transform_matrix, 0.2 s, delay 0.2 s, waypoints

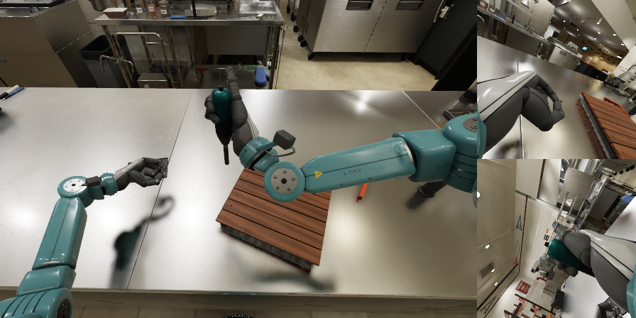R 484 80 388, 13 91 39, 99 -13 -3, 0, tips 66 96 78, 20 31 83, 5 25 69. L 530 223 92, -5 -94 -35, -100 7 -4, 0, tips 18 -41 105, 19 -54 107, 7 -45 63. Base. Head 0 48. Camera 151 0 590, 67 0 -74, 0 -100 0
right matrix: -0.023 0.991 0.130 0.484 -0.386 -0.129 0.913 0.080 0.922 -0.030 0.386 0.388; gripper: 0.000; thumb: 0.066 0.096 0.078; index: 0.020 0.031 0.083; middle: 0.005 0.025 0.069
left matrix: -0.059 -0.997 -0.049 0.530 -0.346 0.066 -0.936 0.223 0.936 -0.039 -0.349 0.092; gripper: 0.000; thumb: 0.018 -0.041 0.105; index: 0.019 -0.054 0.107; middle: 0.007 -0.045 0.063
base: 0.000 0.000 0.000
head: -0.001 0.839

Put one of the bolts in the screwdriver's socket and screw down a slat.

right matrix: 0.012 0.998 0.070 0.478 -0.378 -0.060 0.924 0.165 0.926 -0.037 0.377 0.400; thumb: 0.065 0.096 0.080; index: 0.021 0.031 0.072; middle: 0.005 0.029 0.061
left matrix: -0.022 -0.999 -0.030 0.499 -0.053 0.031 -0.998 0.194 0.998 -0.021 -0.054 0.108; thumb: 0.018 -0.047 0.103; index: 0.020 -0.048 0.104; middle: 0.007 -0.044 0.063
